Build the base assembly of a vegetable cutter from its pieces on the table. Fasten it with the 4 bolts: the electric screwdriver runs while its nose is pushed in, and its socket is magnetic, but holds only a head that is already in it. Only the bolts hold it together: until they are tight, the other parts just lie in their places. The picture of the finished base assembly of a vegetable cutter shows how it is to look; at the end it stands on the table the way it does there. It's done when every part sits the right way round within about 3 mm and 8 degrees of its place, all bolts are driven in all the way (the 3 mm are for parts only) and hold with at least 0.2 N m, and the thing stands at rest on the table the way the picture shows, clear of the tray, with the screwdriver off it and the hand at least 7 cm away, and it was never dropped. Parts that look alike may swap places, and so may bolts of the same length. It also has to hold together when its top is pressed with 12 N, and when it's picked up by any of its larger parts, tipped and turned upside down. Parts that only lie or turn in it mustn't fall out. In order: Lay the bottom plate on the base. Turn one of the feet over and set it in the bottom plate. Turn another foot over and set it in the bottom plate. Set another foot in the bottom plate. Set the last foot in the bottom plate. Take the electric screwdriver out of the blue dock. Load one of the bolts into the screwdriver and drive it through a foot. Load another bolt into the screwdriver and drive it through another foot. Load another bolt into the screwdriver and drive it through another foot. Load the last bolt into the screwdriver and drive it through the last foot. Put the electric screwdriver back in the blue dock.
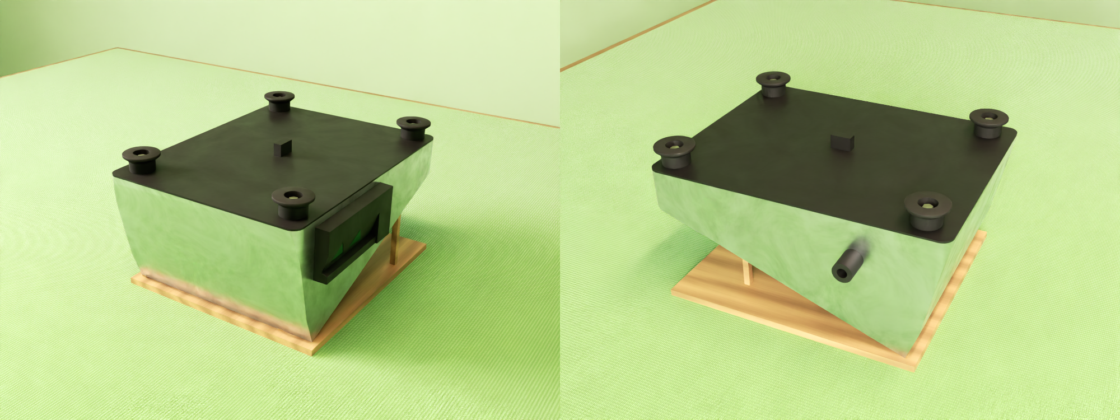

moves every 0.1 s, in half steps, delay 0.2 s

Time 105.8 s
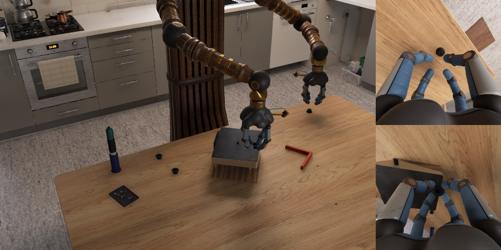C531 R561717572499600501424500435028t500475678i524500679m500522679r477500680e482618635 L668746722500600500457500590043t500531679i532500679m500469679r468500679e670665826

hold
R498500501
Rm500491496
hold
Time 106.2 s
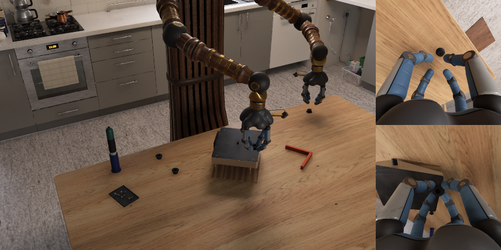C531 R561718573499600500424499435028t500475678i524500679m500523679r478501680e482618635 L668746722500600500457500590043t500531679i532500679m500469679r468500679e671664826

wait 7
Ri487501493
hold
hold
hold
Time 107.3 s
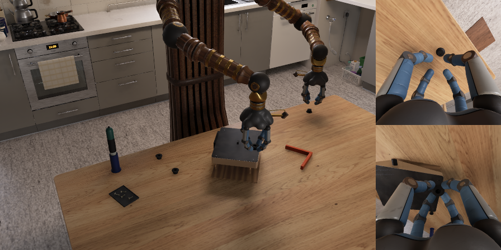C531 R561718573499600500424499435028t500475678i524501679m500523679r477501680e482618635 L668746722500600500457500590043t500531679i532500679m500469679r468500679e671664826

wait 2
Rr514500493
R496506501 L497506503
R494522500i487501494 L494520507
R494534500 L494534509
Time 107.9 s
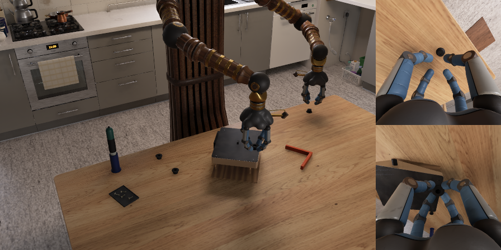C531 R561718573499600500424499435028t500475678i524501679m500523679r477501680e482618635 L668746722500600500457500590043t500531679i532500679m500469679r468500679e671664826

R492542500 L493542511
R494540500 L493542511
R496530501 L492538508
R497522503 L495530505
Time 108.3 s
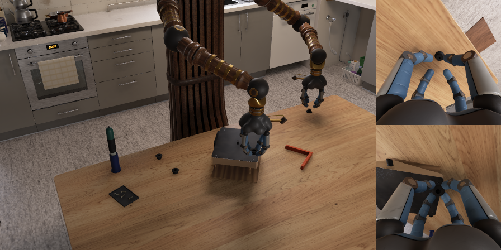C531 R561724572499600501424500435028t500475678i524501679m500523679r477501680e484623636 L667752723500600500457500590043t500531679i532500679m500469679r468500679e668667826

R497518503 L497526503
R499510502 L496518501
hold
R498500501
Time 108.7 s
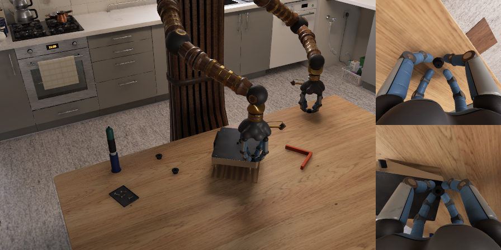C531 R560732572499600500424500435028t500475678i524501679m500523679r477501680e485627637 L666761724500600500457500590043t500531679i532500679m500469679r468500679e666670827

Ri487500494
hold
hold
Rt500503499i492500497m500495498r508500497 L499498502
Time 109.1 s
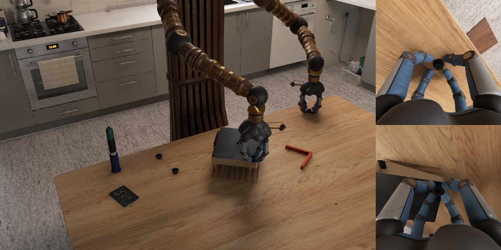C531 R560732572499600500424499435028t500475678i524501679m500523679r478501679e485627637 L666762724500600500457500590043t500531679i532500679m500469679r468500679e666670827

Rt500501500i499500500m500499500r501500500 L501496502
Rt500499500i501500500m500501500r499500500 L501496502t500495500i495500500m500505500r504500500
Rt500499500i501500500m500501500r498500500 Lr505500500
Rt500498499i502500499m500502499 Lt500495500i495500500m500505500r505500500
Rt500497499i502500499m500503499r497500500 Lt500495500i494500500m500506500r505500500
